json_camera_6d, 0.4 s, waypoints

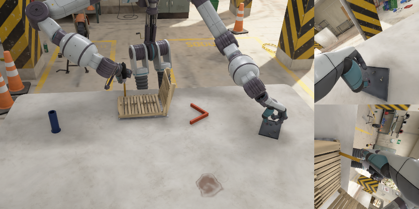R -125 -162 1744, 84 20 50, -42 -36 84, 0, tips 86 117 98, 31 58 100, 6 49 86. L 598 104 1565, 7 86 50, -98 15 -13, 2, tips 24 -42 133, 27 -74 135, 8 -54 93. Base. Camera 966, 0 -84 -54
{"right": {"position": [-0.125, -0.162, 1.744], "rotation": [-0.348, 0.913, 0.215, -0.415, -0.355, 0.837], "gripper": 0.000, "thumb": [0.086, 0.117, 0.098], "index": [0.031, 0.058, 0.100], "middle": [0.006, 0.049, 0.086]}, "left": {"position": [0.598, 0.104, 1.565], "rotation": [0.183, 0.485, -0.855, -0.981, 0.148, -0.126], "gripper": 0.002, "thumb": [0.024, -0.042, 0.133], "index": [0.027, -0.074, 0.135], "middle": [0.008, -0.054, 0.093]}, "base": [0.000, 0.000, 0.000]}

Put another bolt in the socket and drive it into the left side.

{"right": {"position": [-0.125, -0.160, 1.745], "rotation": [-0.344, 0.912, 0.221, -0.413, -0.359, 0.837], "gripper": 0.000, "thumb": [0.083, 0.118, 0.098], "index": [0.031, 0.058, 0.096], "middle": [0.007, 0.051, 0.081]}, "left": {"position": [0.598, 0.112, 1.561], "rotation": [0.403, 0.407, -0.820, -0.910, 0.268, -0.315], "gripper": 0.001, "thumb": [0.024, -0.042, 0.133], "index": [0.026, -0.074, 0.135], "middle": [0.008, -0.054, 0.092]}, "base": [0.000, 0.000, 0.000]}
